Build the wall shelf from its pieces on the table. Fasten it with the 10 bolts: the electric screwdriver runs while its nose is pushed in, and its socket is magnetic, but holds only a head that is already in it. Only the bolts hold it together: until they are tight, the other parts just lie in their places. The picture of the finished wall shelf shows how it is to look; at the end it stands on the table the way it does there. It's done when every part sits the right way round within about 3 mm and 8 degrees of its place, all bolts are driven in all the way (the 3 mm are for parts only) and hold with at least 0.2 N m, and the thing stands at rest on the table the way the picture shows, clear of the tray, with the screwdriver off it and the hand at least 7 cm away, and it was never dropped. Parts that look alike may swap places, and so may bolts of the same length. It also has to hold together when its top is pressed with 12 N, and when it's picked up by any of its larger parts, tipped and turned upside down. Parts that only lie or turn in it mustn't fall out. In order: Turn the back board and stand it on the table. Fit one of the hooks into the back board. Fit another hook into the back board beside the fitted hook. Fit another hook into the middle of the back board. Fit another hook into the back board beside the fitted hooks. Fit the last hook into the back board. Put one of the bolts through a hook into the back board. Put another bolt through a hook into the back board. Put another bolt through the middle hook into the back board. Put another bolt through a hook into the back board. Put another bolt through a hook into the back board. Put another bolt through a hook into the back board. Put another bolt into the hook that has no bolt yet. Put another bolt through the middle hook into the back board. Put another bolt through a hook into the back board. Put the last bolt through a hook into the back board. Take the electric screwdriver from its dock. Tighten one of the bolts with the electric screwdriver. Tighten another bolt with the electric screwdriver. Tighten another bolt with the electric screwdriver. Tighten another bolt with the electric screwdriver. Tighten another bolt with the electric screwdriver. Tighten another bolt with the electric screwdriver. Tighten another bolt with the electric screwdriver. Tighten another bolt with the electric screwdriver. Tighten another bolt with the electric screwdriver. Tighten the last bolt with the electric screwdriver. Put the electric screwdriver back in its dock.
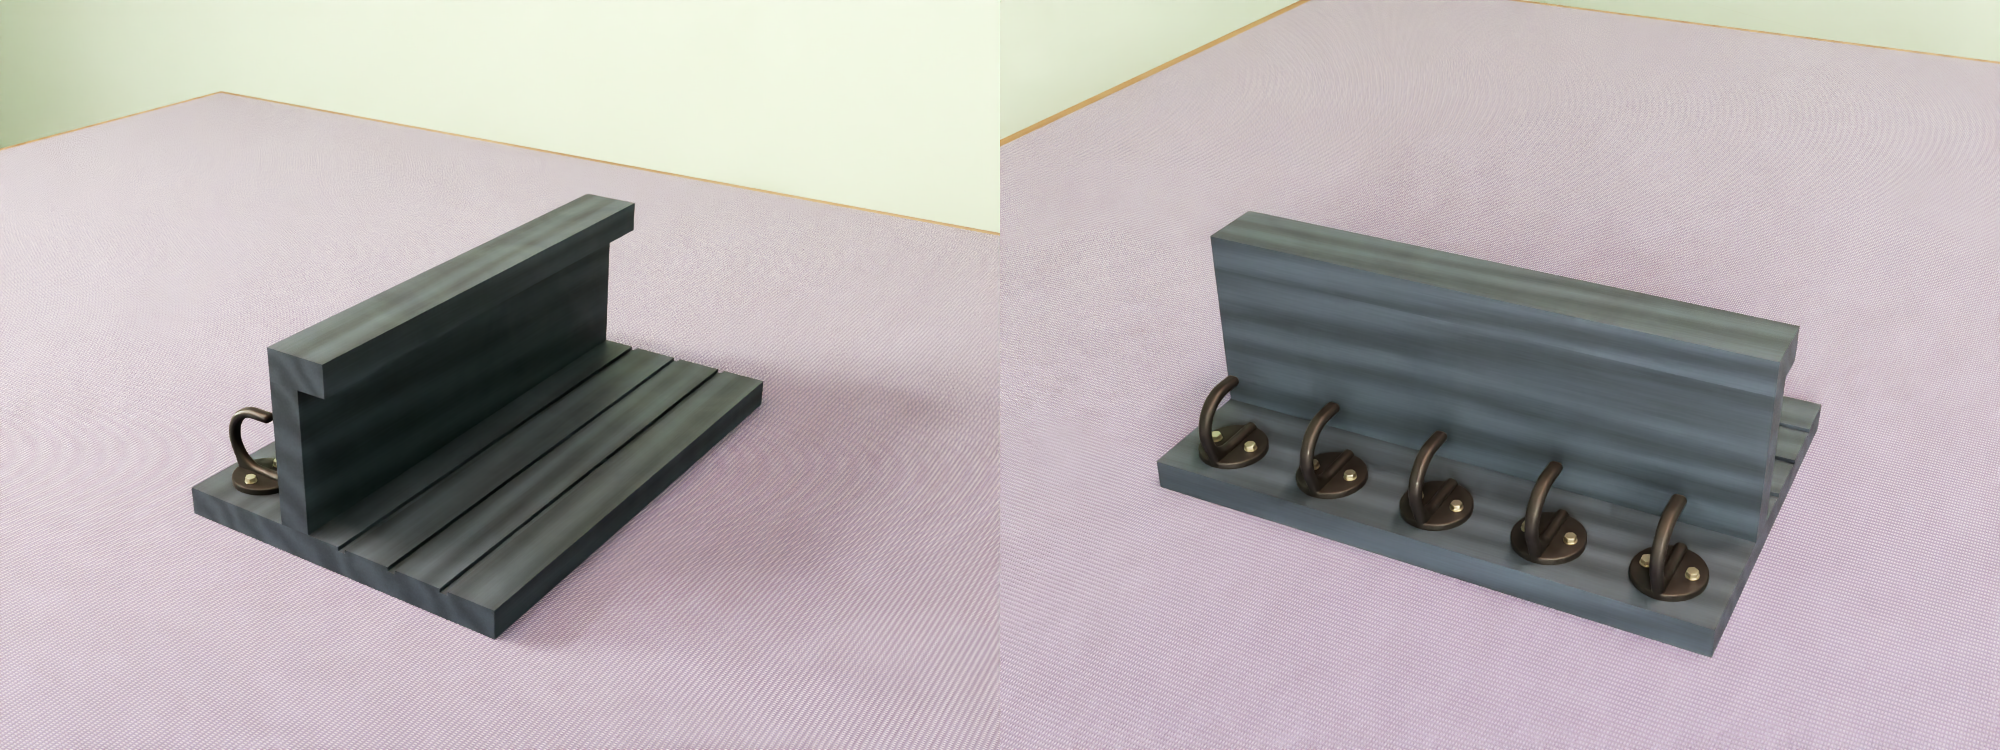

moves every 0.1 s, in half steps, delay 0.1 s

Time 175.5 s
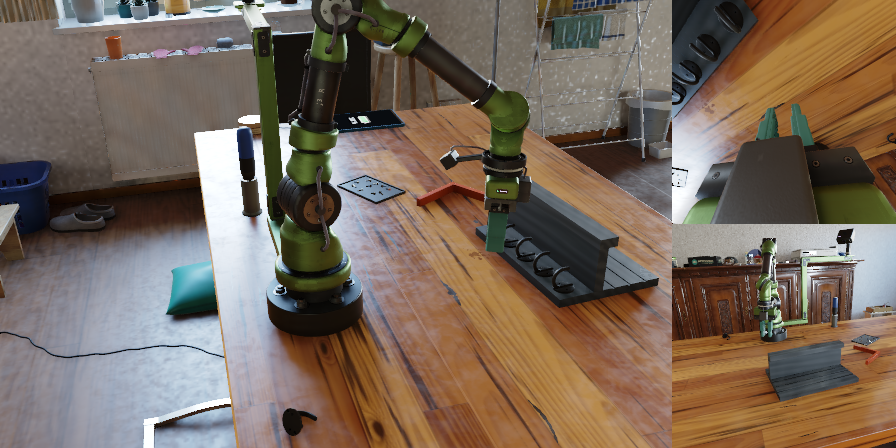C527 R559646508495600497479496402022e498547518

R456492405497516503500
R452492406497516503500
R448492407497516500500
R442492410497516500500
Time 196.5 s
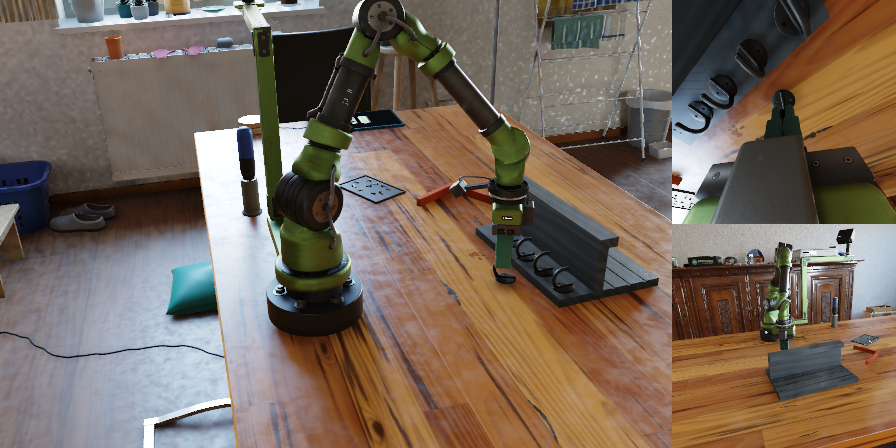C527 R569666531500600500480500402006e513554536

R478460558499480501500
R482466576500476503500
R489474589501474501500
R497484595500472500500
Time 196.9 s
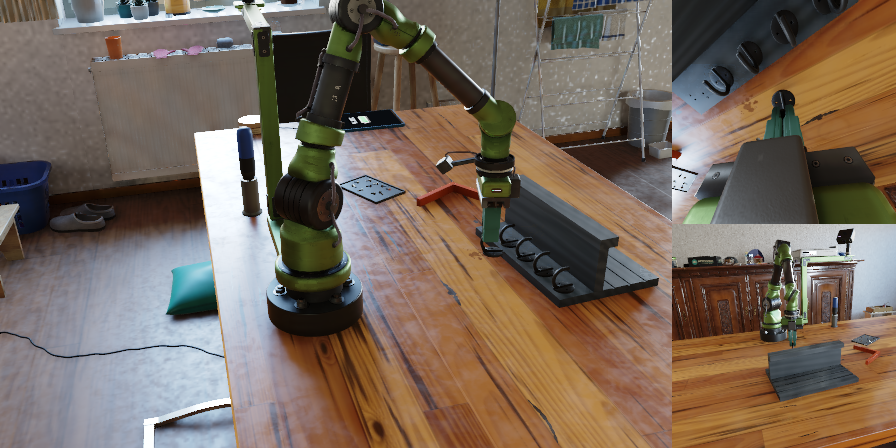C527 R564657542500600500494500400006e505551534

R508492595500472500500
R517498596503474500500
R524508589503476500500
R531522575501476499500e529534552
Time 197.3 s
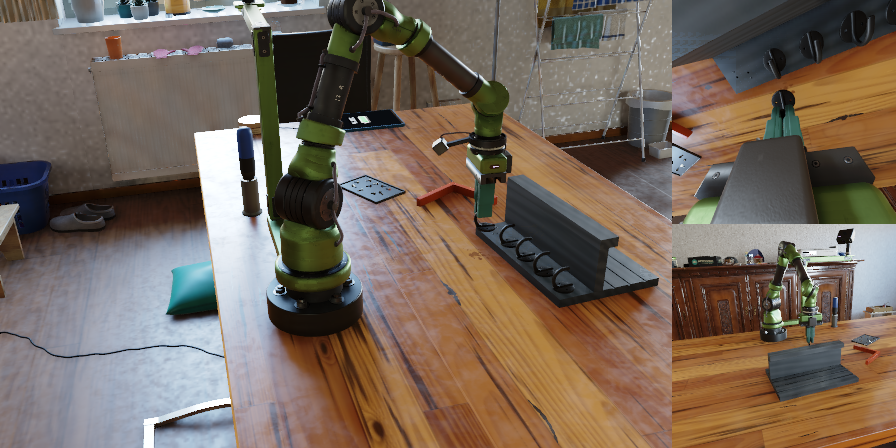C527 R566655563499600500514500401006e506553541

R533530557500480500500
R529532538500486500500
R522530524501492499500
R512524510
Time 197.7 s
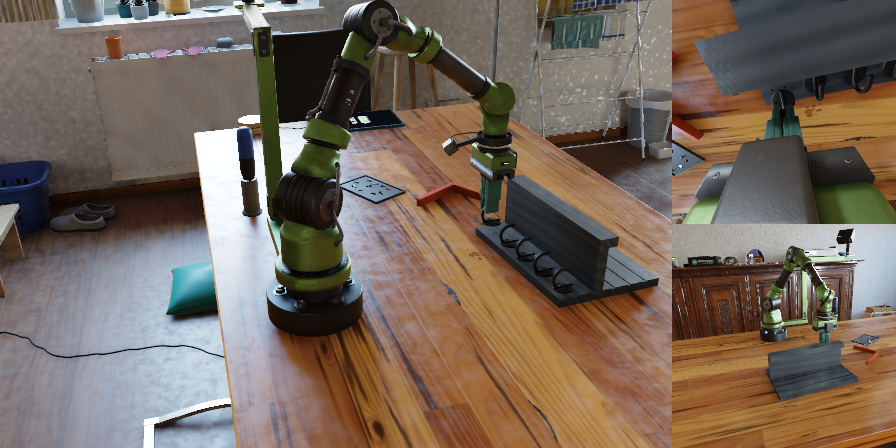C527 R572661576499600500528500404006e512560550

R506516503
hold
hold
hold
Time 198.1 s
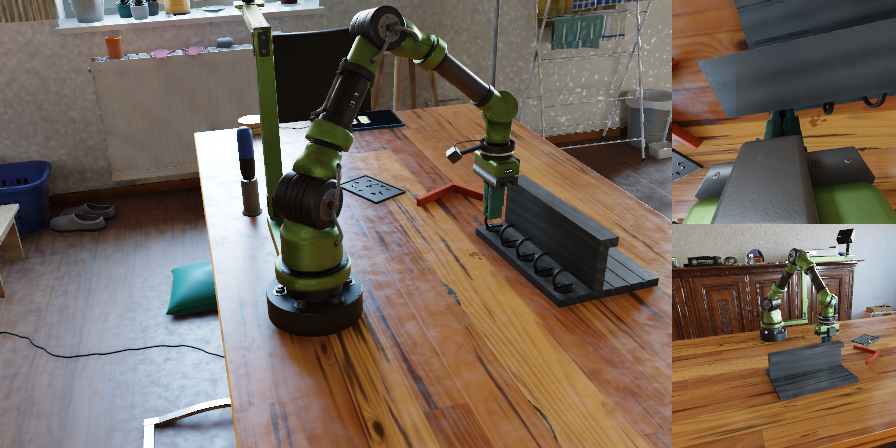C527 R574664577500600500530501405006e515563552

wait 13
R500502500
R500504500
R500506500
R499506501
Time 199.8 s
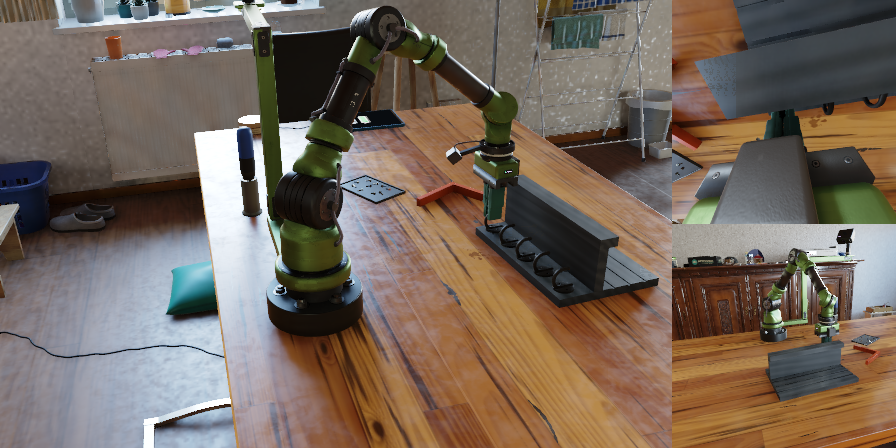C527 R574665577500600500530500405006e515563552

hold
R500502500
hold
R500502500
R500504500
R500506500
R500508500
hold
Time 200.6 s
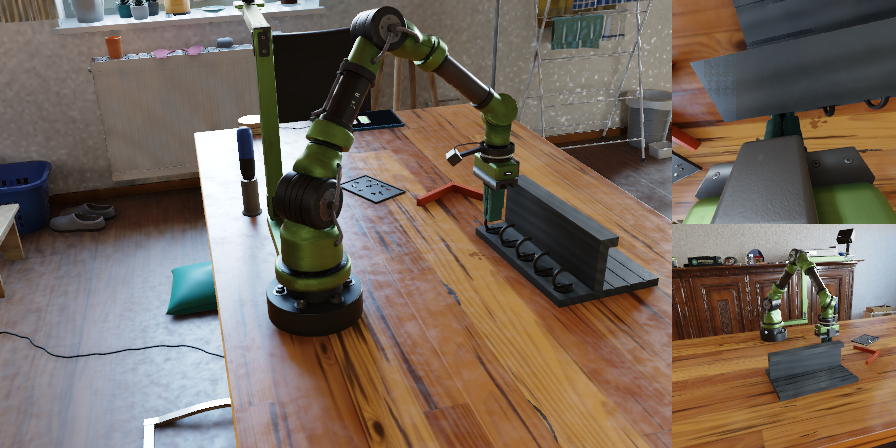C527 R574665577500600501530501405006e515563552

R500510500
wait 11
R499506499
R500502500
R500500500500500500514
hold
hold
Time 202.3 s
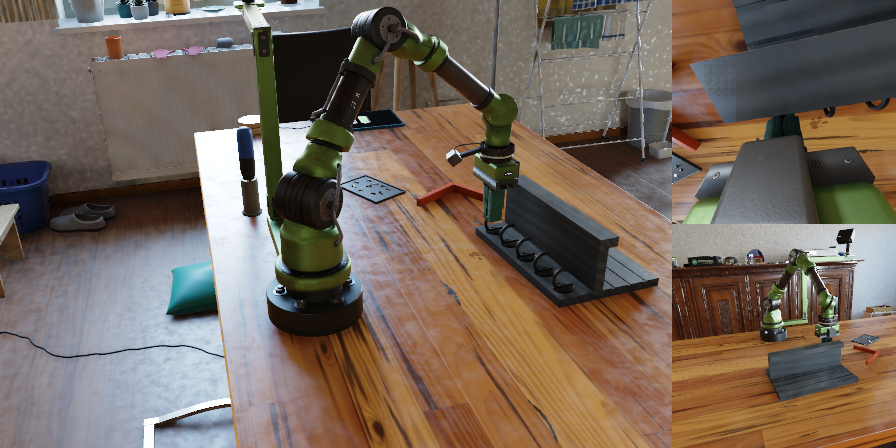C527 R574666577500600500530500405006e515563553

hold
hold
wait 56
R499496499
R499490499
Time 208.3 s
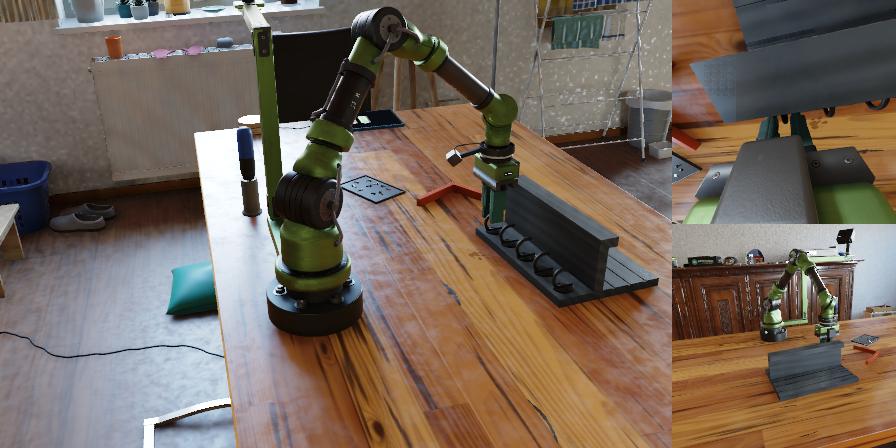C527 R574666577500600500530500405020e515563553

R497480503
R495466507500496500500
R486456518503490500500
R472450534504484499500
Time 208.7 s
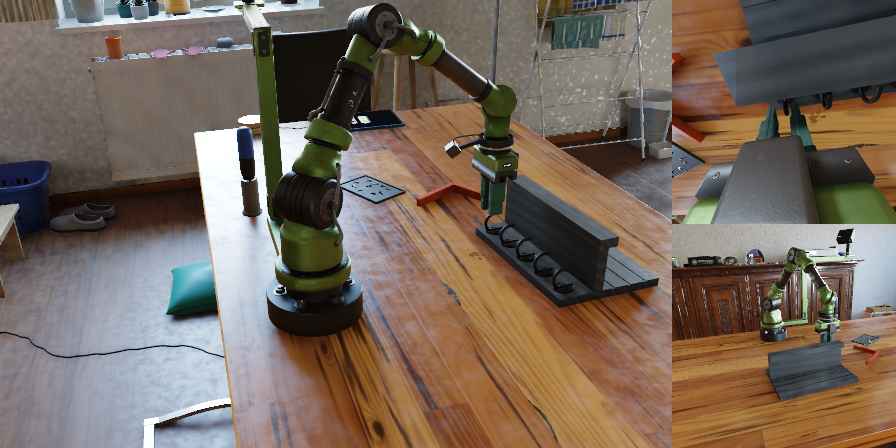C527 R573660578500600501532501405020e513561551

R458452552506478497500
R445460567506474497500
R434470576506470497500
R433476581507470496500
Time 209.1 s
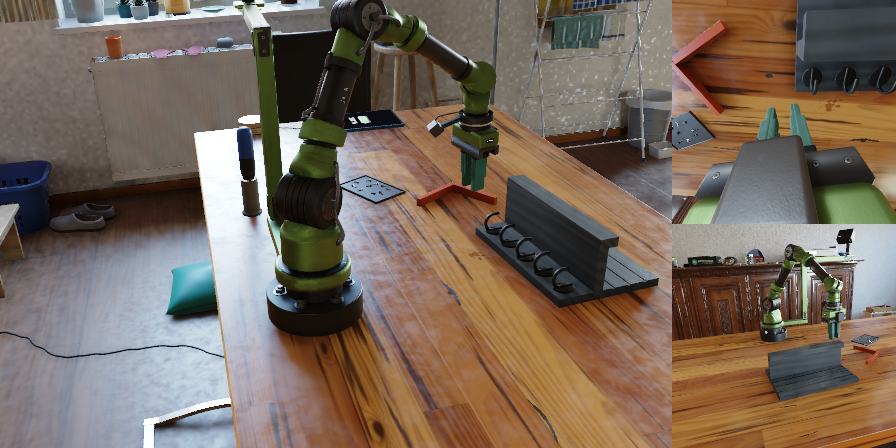C527 R563651590501600505547504412020e507557548

R434480582507470493500
R434482585507470493500
R433486583507468496500e490500504
R433488583507468496500e498502504
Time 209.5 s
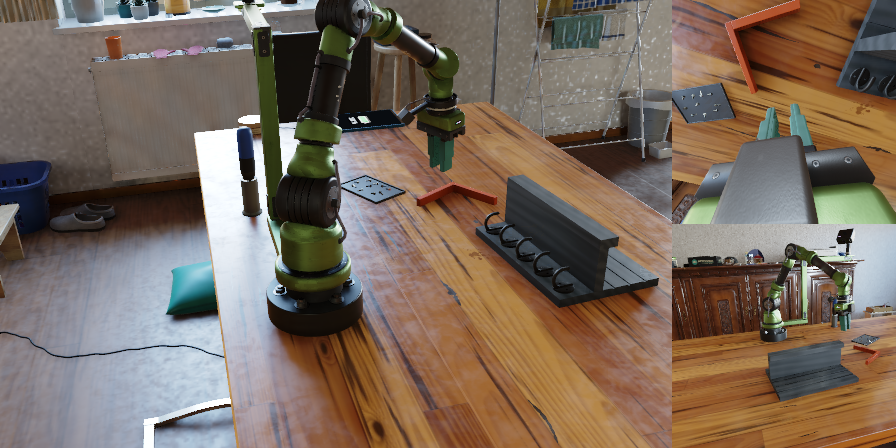C527 R549647607504599511566505425020e500555549

R431492582507470493500e501506510
R430498586506470492500
R431500585506470492500e502514526
R430500583507470493500
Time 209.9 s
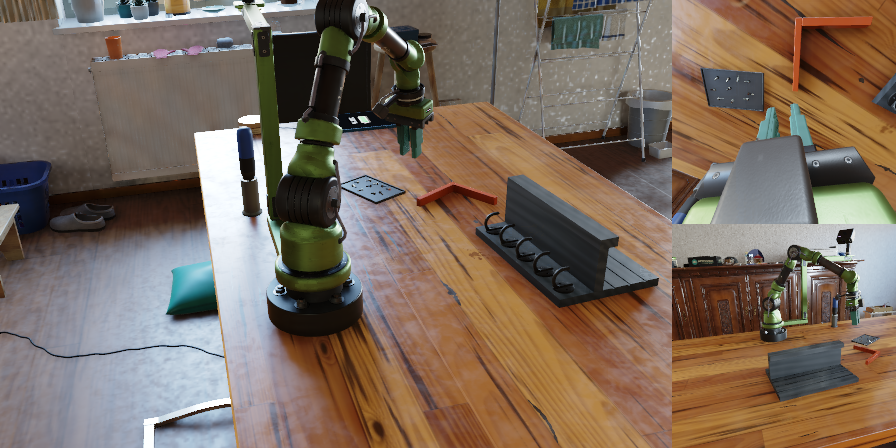C527 R534646626506599516582504443020e500556552

R434504579507472493500e507520529
R434514576506470492500e510526534
R446520566506474492500
R455524552505480493500e506524530
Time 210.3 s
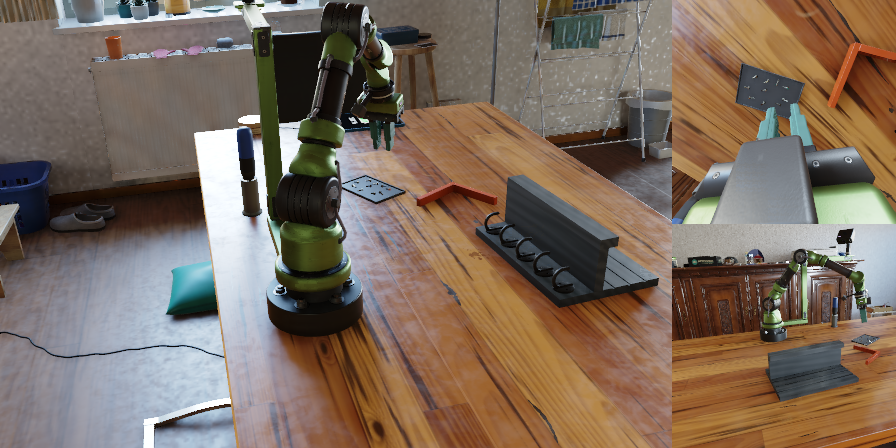C527 R520647642507597521592501462020e501561558

R472520534504486496500
R489510515
hold
R500500500500500500500
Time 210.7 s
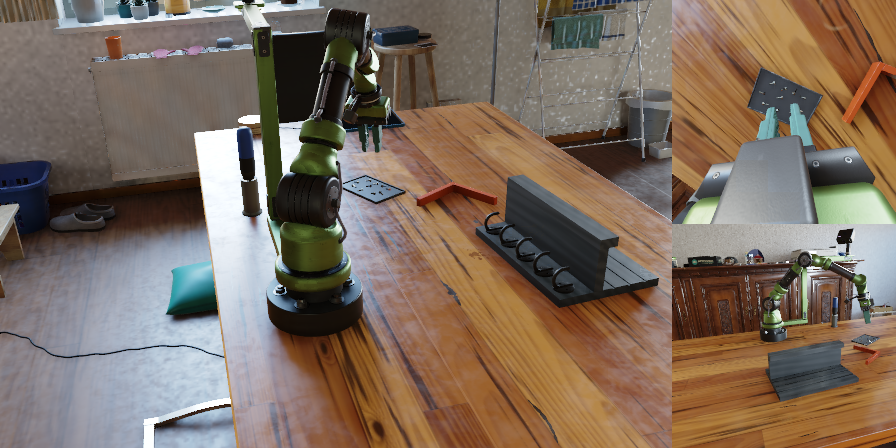C527 R515651648508597524595500470020e502565563

hold
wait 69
R500500500499502501500
R499498499500506506500
R497498497501514513493
